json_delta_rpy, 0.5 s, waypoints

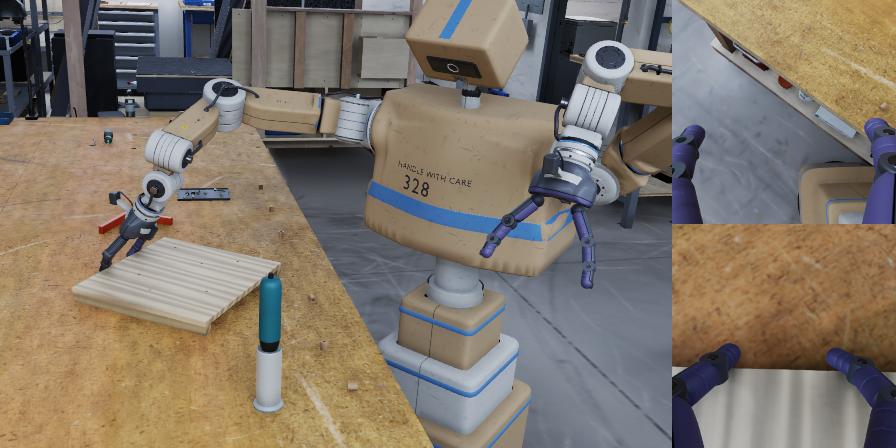R 466 -586 789, 13 -52 -84, -97 -24 0, 70, tips 0 -44 146, 0 43 146. L 427 319 1045, 53 0 -85, 0 -100 0, 126, tips 0 75 146, 0 -74 147. Base. Camera 1352 635 1440, -76 -55 -35, -60 80 5

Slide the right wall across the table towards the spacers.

{"right": {"position": {"x": -3.2, "y": 13.8, "z": -1.0}, "rotation": {"roll": 0.2, "pitch": 0.2, "yaw": 0.0}, "thumb": {"thumb_x": 0.0, "thumb_y": 0.0, "thumb_z": 1.0}, "index": {"index_x": 0.0, "index_y": 0.9, "index_z": -0.2}}, "left": {"position": {"x": -0.1, "y": 0.2, "z": 0.0}, "rotation": {"roll": -0.1, "pitch": 0.0, "yaw": 0.0}}}
